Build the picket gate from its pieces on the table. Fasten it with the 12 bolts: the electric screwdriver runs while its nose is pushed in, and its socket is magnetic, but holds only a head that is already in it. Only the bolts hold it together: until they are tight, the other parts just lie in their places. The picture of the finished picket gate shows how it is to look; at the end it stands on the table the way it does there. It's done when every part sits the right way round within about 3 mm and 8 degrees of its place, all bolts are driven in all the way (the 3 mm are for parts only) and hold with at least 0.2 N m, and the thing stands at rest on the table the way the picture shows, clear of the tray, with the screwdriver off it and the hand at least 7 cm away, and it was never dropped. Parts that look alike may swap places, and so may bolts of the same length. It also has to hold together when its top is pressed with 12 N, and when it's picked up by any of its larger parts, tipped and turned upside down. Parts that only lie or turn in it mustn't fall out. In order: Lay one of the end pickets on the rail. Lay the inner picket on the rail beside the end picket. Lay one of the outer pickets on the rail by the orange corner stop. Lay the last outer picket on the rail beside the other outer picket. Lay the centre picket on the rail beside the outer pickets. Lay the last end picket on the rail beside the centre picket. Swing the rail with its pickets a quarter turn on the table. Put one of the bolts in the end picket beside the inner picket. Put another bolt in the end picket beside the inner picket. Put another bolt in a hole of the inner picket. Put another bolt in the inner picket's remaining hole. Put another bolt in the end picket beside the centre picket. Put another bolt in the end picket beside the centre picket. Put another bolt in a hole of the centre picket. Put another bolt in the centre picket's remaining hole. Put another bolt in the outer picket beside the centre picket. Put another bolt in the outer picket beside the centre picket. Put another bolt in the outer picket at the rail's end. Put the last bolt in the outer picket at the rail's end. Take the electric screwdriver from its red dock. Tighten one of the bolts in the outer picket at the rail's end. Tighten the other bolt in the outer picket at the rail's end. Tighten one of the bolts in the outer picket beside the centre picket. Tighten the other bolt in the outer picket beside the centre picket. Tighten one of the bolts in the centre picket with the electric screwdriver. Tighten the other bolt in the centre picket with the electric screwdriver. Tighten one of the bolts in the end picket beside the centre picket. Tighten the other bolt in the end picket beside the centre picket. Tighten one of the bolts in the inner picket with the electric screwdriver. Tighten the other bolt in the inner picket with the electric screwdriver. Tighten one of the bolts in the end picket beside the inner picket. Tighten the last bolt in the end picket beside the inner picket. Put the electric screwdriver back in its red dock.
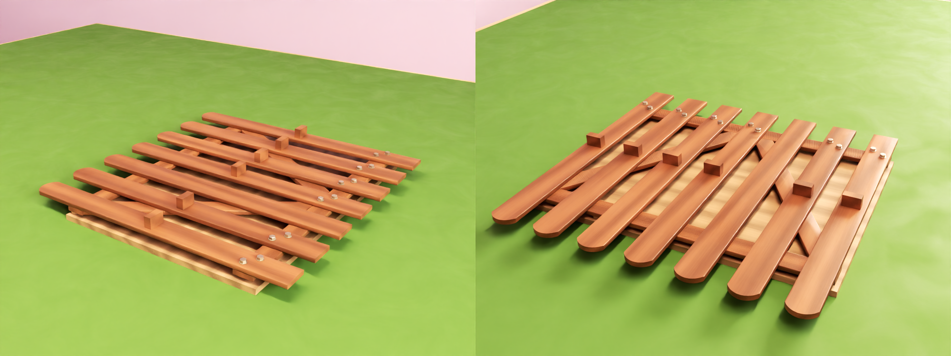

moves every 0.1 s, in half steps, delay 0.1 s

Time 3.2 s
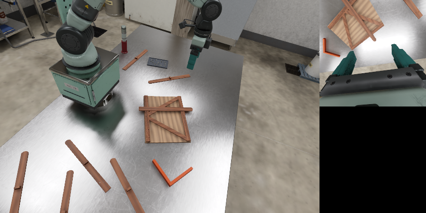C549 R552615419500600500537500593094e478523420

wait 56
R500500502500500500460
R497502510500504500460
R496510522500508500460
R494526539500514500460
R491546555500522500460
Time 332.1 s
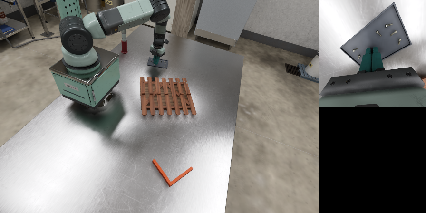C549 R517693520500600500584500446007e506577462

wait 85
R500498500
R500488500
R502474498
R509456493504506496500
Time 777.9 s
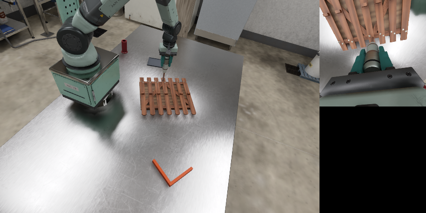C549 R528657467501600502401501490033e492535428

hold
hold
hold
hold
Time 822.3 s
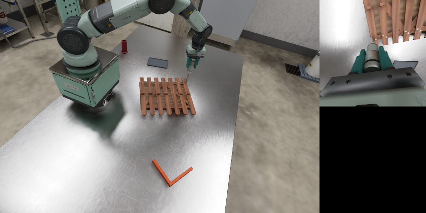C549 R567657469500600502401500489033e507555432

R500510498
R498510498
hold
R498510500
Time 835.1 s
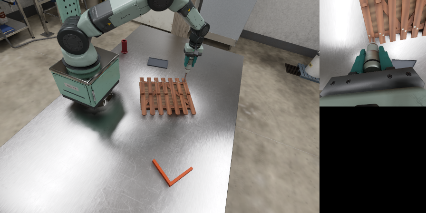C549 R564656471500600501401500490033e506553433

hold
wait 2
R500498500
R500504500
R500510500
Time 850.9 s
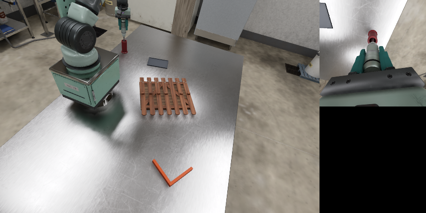C549 R456651548500600501401501490033e458540484

R500522500
R498514500
R498506500
hold
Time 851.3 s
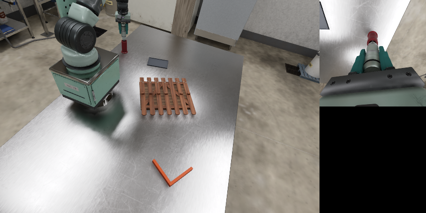C549 R456657548500600501401501489033e459543487

hold
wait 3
R502502500
R502504500
R502508500
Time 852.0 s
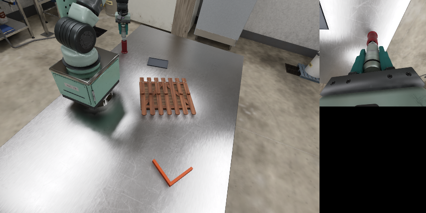C549 R456658548500600501401501490033e459543487

R500508500
R500510500
R500510500
R500508500
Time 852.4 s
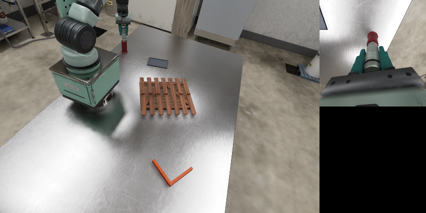C549 R456660548500600501401501489033e459544488

R500504500
R500504498
hold
R500502498
hold
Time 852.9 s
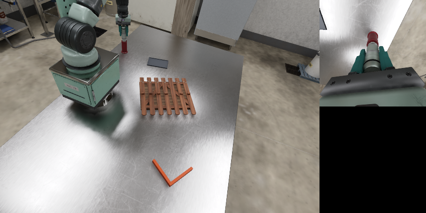C549 R456661548501600502401501489033e459545489

hold
R500504498
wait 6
R500502498
R500502498498500500527
hold
R500500498
hold
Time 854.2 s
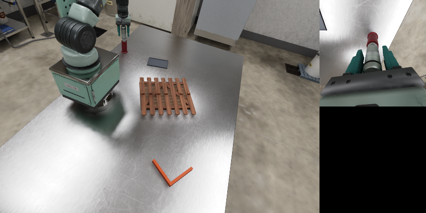C549 R456661547501600501401501489057e459545489

hold
R502490500
R502476500
R500452500
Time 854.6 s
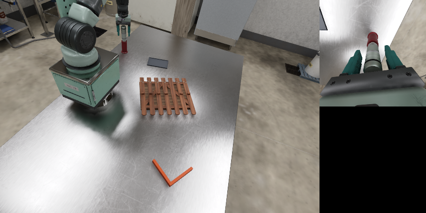C549 R457660547501600501401501490060e459545488

R500432500
R498416500
R498414500
R498426500
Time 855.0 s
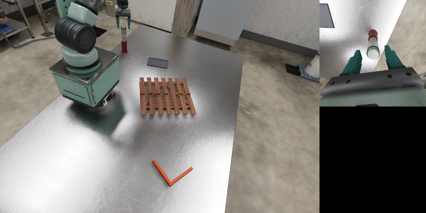C549 R456645547501600501401501489060e458538483

R500440502
R498460502
R500476500
R502490500
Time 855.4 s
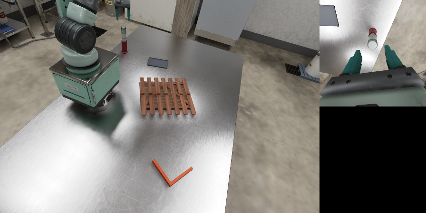C549 R456634548501600501401501489060e456532478

R502496500
hold
R500500500
hold
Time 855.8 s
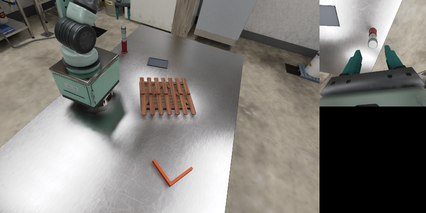C549 R456633548501600501401501490060e456532477

hold
hold
hold
hold
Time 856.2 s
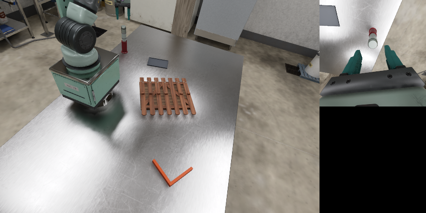C549 R456633548501600501401501490060e456532477

hold
hold
hold
hold
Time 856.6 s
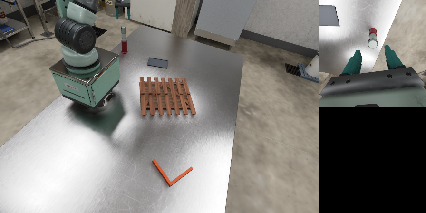C549 R456633548501600501401501490060e456532477

done
